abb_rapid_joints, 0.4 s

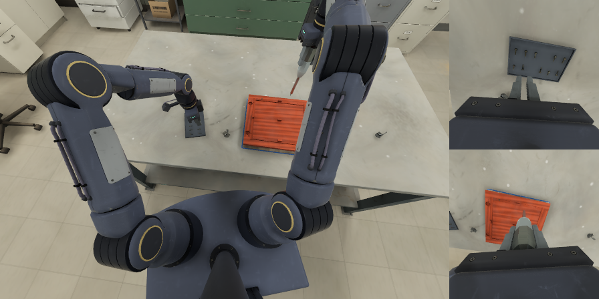R joints -6 41 -43 47 9 91 -25, 564 -404 272, 0 0 -100, -2 -100 0, 34. L joints -13 50 5 87 -19 47 124, 513 32 59, 0 -16 -99, 100 6 -1, 11. Torso joints 456. Base. Camera 36 -11 689, 45 -7 -89, -16 -99 0
T_ROB_R: MoveAbsJ [-5.9,41.0,-42.8,47.1,8.7,90.9,-24.9], vmax, fine, tool0;
T_ROB_R: g_MoveTo 34.0;
T_ROB_L: MoveAbsJ [-13.5,50.2,4.9,87.3,-19.3,47.3,124.0], vmax, fine, tool0;
T_ROB_L: g_MoveTo 10.6;
Set_torso [455.6];
Set_base [0.0,0.0,0.0];

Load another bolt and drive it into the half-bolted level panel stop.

T_ROB_R: MoveAbsJ [2.3,44.4,-43.6,40.8,12.2,91.9,-30.8], vmax, fine, tool0;
T_ROB_R: g_MoveTo 1.0;
T_ROB_L: MoveAbsJ [-19.4,53.4,-1.4,87.5,-24.4,48.0,130.0], vmax, fine, tool0;
T_ROB_L: g_MoveTo 9.9;
Set_base [-0.1,0.0,0.0];
